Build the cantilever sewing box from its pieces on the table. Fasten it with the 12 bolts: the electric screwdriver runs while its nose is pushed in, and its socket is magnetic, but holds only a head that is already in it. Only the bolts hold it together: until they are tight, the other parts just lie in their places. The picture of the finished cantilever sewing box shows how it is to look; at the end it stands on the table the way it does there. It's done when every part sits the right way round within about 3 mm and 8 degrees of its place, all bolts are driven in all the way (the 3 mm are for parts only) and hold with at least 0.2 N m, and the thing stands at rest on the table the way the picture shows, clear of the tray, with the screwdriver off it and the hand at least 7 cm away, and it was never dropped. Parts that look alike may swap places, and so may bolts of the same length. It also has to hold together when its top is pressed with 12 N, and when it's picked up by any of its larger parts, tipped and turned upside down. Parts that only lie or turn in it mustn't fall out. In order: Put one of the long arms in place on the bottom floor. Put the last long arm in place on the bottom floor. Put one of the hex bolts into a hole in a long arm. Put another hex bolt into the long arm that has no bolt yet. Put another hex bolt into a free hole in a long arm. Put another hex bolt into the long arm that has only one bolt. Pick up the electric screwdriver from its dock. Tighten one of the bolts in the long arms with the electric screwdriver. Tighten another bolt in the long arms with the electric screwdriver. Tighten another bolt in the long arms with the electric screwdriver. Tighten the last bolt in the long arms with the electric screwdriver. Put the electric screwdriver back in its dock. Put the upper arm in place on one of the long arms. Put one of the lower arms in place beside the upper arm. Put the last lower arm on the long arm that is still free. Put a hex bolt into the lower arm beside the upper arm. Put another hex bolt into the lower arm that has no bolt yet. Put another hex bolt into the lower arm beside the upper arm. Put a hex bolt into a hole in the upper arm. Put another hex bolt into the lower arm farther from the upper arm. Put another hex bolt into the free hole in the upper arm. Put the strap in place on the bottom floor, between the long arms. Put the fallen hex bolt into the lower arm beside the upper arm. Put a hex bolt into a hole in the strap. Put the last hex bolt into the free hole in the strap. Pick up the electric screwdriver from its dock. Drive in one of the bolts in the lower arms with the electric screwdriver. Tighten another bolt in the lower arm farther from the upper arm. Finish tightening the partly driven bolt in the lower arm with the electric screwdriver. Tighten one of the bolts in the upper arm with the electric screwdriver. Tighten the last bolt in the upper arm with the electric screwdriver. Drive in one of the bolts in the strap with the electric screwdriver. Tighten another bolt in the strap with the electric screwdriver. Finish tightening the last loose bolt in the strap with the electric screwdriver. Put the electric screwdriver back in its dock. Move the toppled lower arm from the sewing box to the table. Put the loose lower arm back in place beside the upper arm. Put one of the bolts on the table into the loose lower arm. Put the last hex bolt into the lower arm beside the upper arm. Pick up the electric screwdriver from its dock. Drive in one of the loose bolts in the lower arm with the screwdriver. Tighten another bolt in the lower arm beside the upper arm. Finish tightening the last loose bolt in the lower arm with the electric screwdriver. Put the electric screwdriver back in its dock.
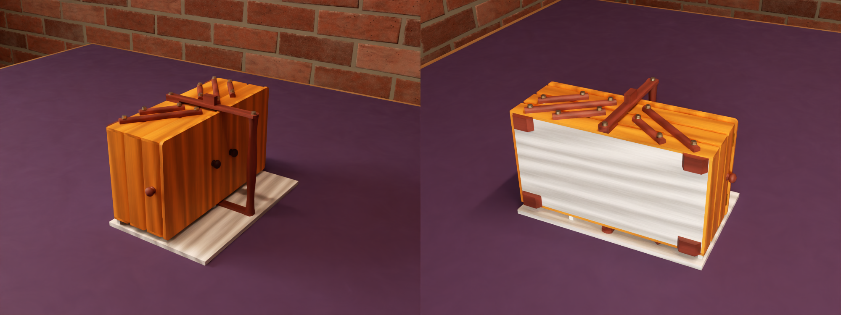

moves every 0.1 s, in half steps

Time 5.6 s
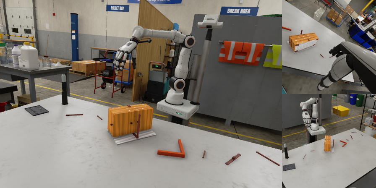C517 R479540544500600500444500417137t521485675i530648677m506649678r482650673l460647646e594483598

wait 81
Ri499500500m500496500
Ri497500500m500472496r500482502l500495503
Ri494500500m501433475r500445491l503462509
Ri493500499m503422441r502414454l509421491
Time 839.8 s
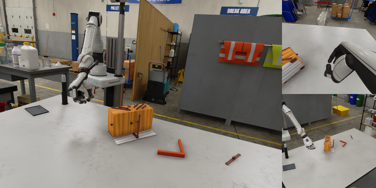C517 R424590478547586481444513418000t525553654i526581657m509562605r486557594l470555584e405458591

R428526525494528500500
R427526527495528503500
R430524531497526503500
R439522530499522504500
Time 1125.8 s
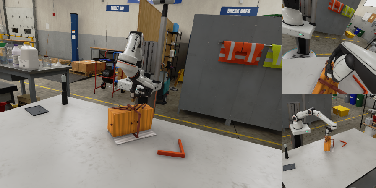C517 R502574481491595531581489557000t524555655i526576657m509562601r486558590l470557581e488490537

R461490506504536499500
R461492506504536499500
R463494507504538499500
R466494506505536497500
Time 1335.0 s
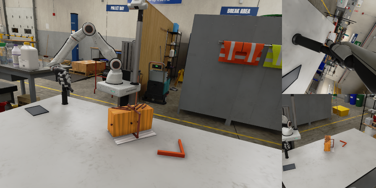C517 R358584527499536407600500499000t587638612i532577618m507566605r483565594l458564585e389478606

Ri500498497r500500498
Ri500498497r500500497l500500499
Ri500498497m500500496l500500499
Ri500498497
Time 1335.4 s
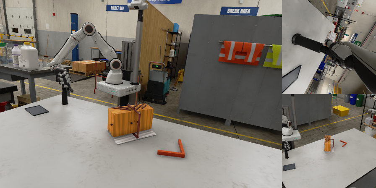C517 R358584527499536407600500499000t588637612i532575617m507565603r483564593l459564584e389478606

R500490500m500500496r500500497l500500499
R500480500i500498497m500500496
R499468502l500500499
R501458502i500498497m500500496r500500497l500500499
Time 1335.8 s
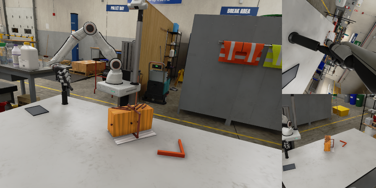C517 R358580527499536407600500499000t589637612i531574616m507564602r483563591l459564583e391476607

R501448502
R501440502i500498497m500500496l500500499
R501434502i500499496m500500496r499500497l500500499
R503432503i500499496
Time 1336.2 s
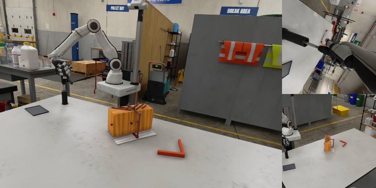C517 R358566527499536407600500499000t589637612i531572615m508563600r483562589l459564582e398471609

R503438505i500499496m500500496l500500499
R501444504i500499496r500500497
R499452502i500499496l500500499
R500460500t502499501i500499496m500500496l500500499
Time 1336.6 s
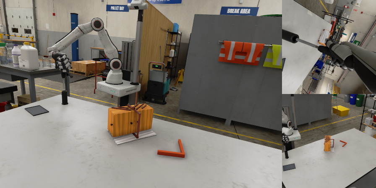C517 R358555527499536407600500499000t589637613i531571614m508562599r483561588l459564581e404467612

R502474501i500499496r500500497
R502490501i500499496l500500499
Ri500499496m500500496
Ri500499496r500501497l500500499
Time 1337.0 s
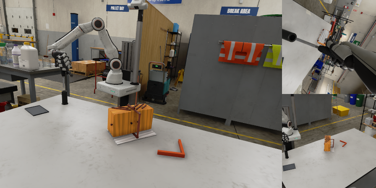C517 R358553527499536407600501499000t591636613i531569614m508560598r483560587l459564579e405466612

Ri500499496
Ri500499496m500500496r500501497l500500499
hold
Ri500499496l500500499
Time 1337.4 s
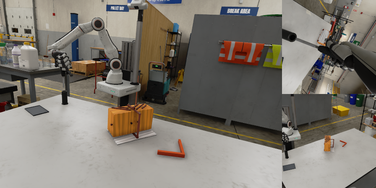C517 R358553527499536407600501499000t591636613i531568613m508559597r483559586l459564578e405466612

Rm499501496r500501497
Rl500500499
R502496501502500499500i500499496m500501496
Rm500501496r499501497l500500499
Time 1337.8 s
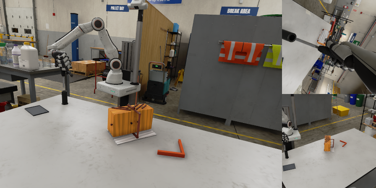C517 R358553527499536407600500499000t591636613i531567613m507559596r483558585l459564577e405466612

Rm500501496
R501498502i500499496m500501496l500500499
Rm500501496r500501497
hold
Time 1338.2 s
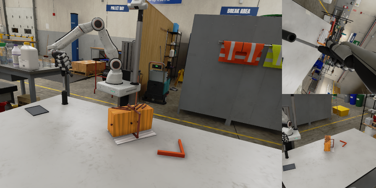C517 R358553527499536407600500499000t591636613i531566612m507558595r483558584l459564576e405466612

Ri500499495m500501496l500500499
Rm500501496r500501497
hold
Rm500501496l500500499
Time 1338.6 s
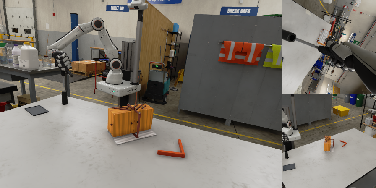C517 R358553527499536407600500499000t591637613i531565611m508557594r483557583l459564576e405466612

Ri501499495m500501496r499501497
hold
Rm500501496l500500499
Rm500501496r500502497
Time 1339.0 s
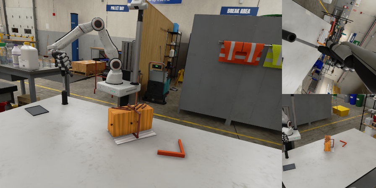C517 R358553527499536407600500499000t591637613i531563610m508556593r483556582l459564574e405466612

Ri500500495m499501495
Rr500502497
Ri500500495l500500499
Ri500500495m500502496
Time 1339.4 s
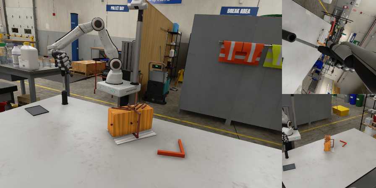C517 R358553527499536407600500499000t591637613i531563610m507555591r483556581l459564574e405466612

Rm500502496r500502497
Ri500500495
Rm500502496
Ri500500495r499502497
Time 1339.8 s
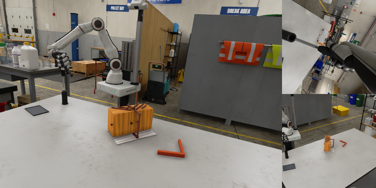C517 R358553527499536407600500499000t591637613i531562609m507555590r484555580l459563574e405466612

Rm500502496
Ri500500495
Rm500502496r500502497
R511490497502498501500i500500495m500502496
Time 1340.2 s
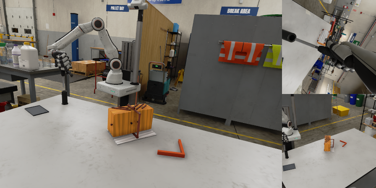C517 R358553527499536407600500499000t591637613i531561609m508554589r483555579l459563574e405466612

R525480490
R540476481504498501500i500500495m500502496r499502497l499500499
R550476476504496501500m500502496
R562478468504494501500i500500495
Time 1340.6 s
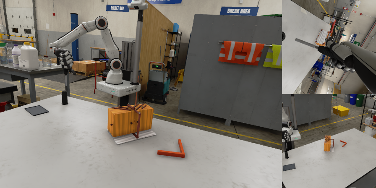C517 R367548522501538407600501502000t591637613i531560608m508554588r483555578l458563573e412464612

R571480465502494499500m500502496r500502497
R578480460502494499500i500500495l500500499
R588482457502492501500m500502496
R592484456i500500495m500502496r499502497
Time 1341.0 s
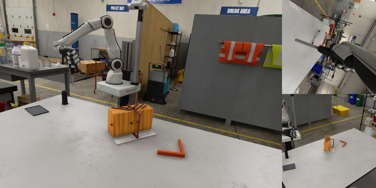C517 R385545512505539408600501506000t591637613i531560608m508553587r484554577l458563572e422460613

R592488456501494498500i500500494m500502496
R592490458501494498500l500500499
R591490459499494498500m500502496
R593488460499494498500r500502497
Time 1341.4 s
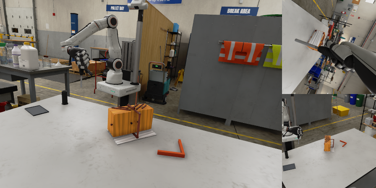C517 R406543502508538408600500509000t591636613i531559607m508553587r483554577l458562572e431458614

R592490462499494498500m499502496
R592490462
R593490460499496498500m500502496r499502497l500500499
R593492460499496498500m500502496
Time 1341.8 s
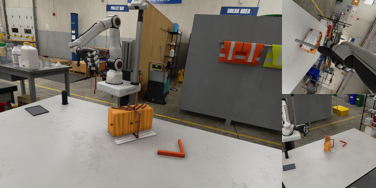C517 R426542493510537408599500511000t591636613i531559607m508553586r483554576l458562571e437458617

R589494459497496497500m500502496
R589492459m500502496
R589490461499496498500l500501499
R591486461499496498500i500501494m500502496
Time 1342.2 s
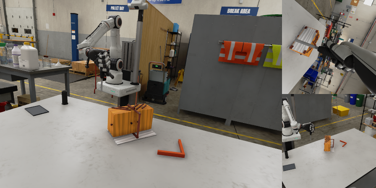C517 R444541484511536407599499512000t591636613i531558607m508552585r483554575l458562571e439457617

R591484461m500502496r500502497
R591484461499498498500
R591486461i501501494m500502496
R591486461499496498500m500502496
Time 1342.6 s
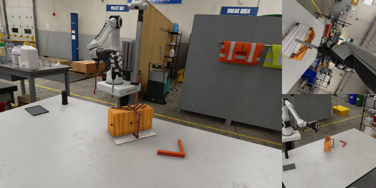C517 R464538475512535407599498512000t591636613i531558606m508552584r484553575l458562570e441458615

R589484459497496497500
R589486461i500501494m500502496r499502497
R590488463
R592488464499496498500m500502496
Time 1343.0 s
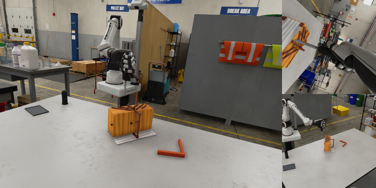C517 R487535465513533407599498513000t591637613i531557606m508552582r483553574l458562570e443458609

R595490467i500501494
R593492468499496498500m500502496
R589492467
R582494472498496499500
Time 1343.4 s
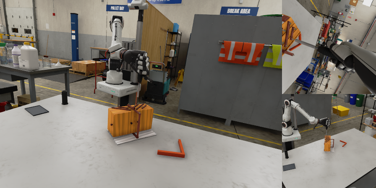C517 R507534457515533407599497515000t591636613i531557605m508551580r483553574l458562570e447460600

R574500478498496499500
R553510485498496499500
R532520490
R512528495
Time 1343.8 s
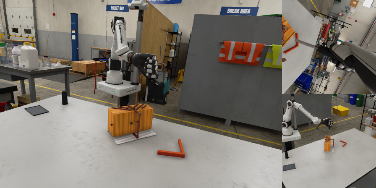C517 R518538453516532407599498516000t591636613i531557605m508552580r483553574l458562570e451463594

R501528496
R498518499
R498504501
hold
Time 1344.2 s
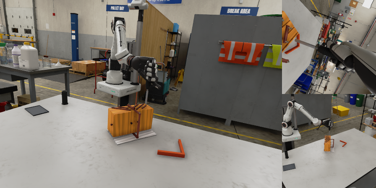C517 R517542453517531406599497517000t591636613i531557605m508552580r483553574l458562570e452464591

hold
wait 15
R501502502
R505512503
R507520504
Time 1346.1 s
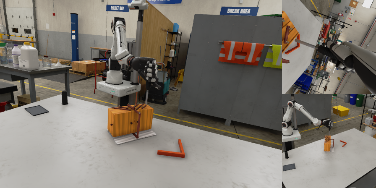C517 R518542453517531406599497517000t591636613i531557605m508552580r483553574l458562570e452464590

R505522503
R501520502
R499514504
R499510504
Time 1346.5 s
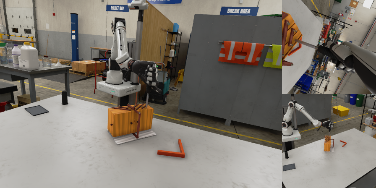C517 R519548453517531406599497517000t591636613i531557605m508552580r483553574l458562570e453466588

hold
R499502502
hold
hold
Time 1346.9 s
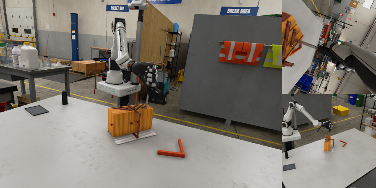C517 R519549453517531406599497517000t591636613i531557605m508552580r483553574l458562570e453466587

hold
hold
hold
hold
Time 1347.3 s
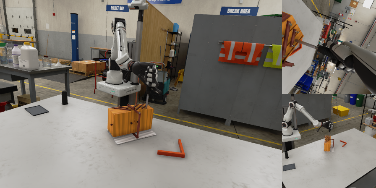C517 R519549453517531407599497517000t591636613i531557605m508552580r483553574l458562570e453466587

R499498504500500500500
R497492503
R497480503
R495466503
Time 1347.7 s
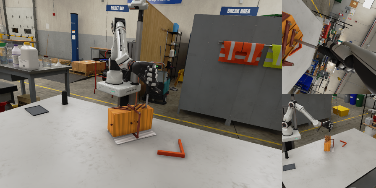C517 R519548453517531406599498517000t591636613i531557605m508552580r483553574l458562570e453465588

R491460502501500498500
R484466498501500496500
R475484493
R473498493501500498500
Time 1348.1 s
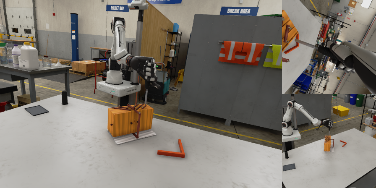C517 R515541452517531406599496517000t591636613i531557605m508552580r483553574l458562570e451464590

R478504496
R485504500
hold
hold
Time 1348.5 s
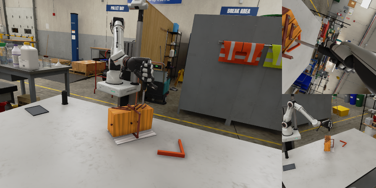C517 R512542451518530406598495517000t591636613i531557605m508552580r483553574l458562570e450465589

hold
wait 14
R499498502
R499500502
R499504502
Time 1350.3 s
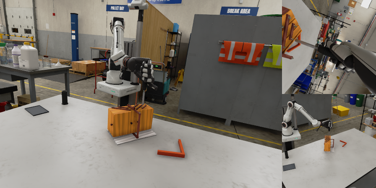C517 R512543451517530406598495517000t591636613i531557605m508552580r483553574l458562570e450465589

R499504502
R498504499
R498502499
R499502502
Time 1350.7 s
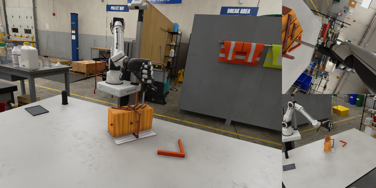C517 R512544451517530406598495517000t591636613i531557605m508552580r483553574l458562570e450465588

R499502502
hold
hold
R499498504
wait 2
R499498502
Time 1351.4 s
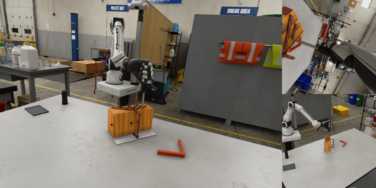C517 R512545451517530406598495517000t591636613i531557605m508552580r483553574l458562570e451465588

hold
Ri500501494
R499498504
hold
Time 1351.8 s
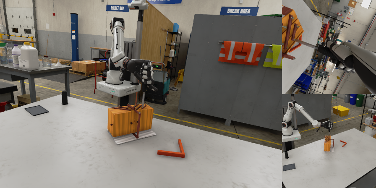C517 R512545451517530406598495517000t591636613i531557605m508552580r483553574l458562570e451465588

hold
hold
hold
hold
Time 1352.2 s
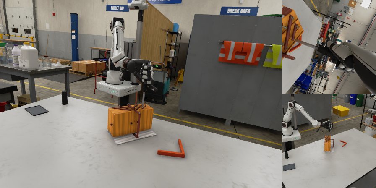C517 R512545451517530406598495517000t591636613i531557605m508552580r483553574l458562570e451465588

R499498504
hold
R501498504
Rr500502497
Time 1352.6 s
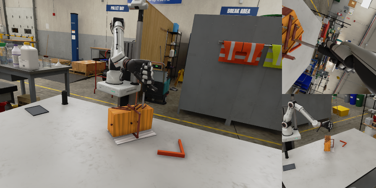C517 R513545451517530406598495517000t591636613i531557605m508551580r483553574l458562570e451465588

R501498504
hold
R499498504
hold
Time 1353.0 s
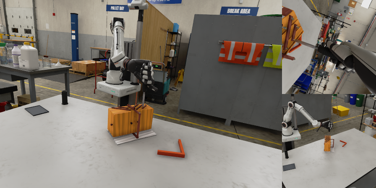C517 R513545451517530406598495517000t591636613i531557605m508551580r483553574l458562570e451465588

hold
hold
hold
R495494503502506499500
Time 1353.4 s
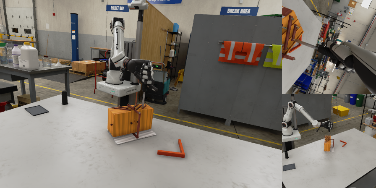C517 R513545451517530406598495517000t591636613i531557605m508551580r483553574l458562570e451465588

R491488504502516499500
R490486506500522500500
R488486505500528500500
R486490505500532500500
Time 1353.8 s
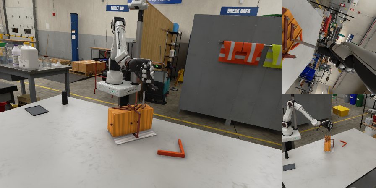C517 R510544451503531405600495501000t591636613i531557605m508551580r483553574l458562570e452463592

R486488507500532500500
R485490509501530502500
R485488509499528502500
R492492508500518500500
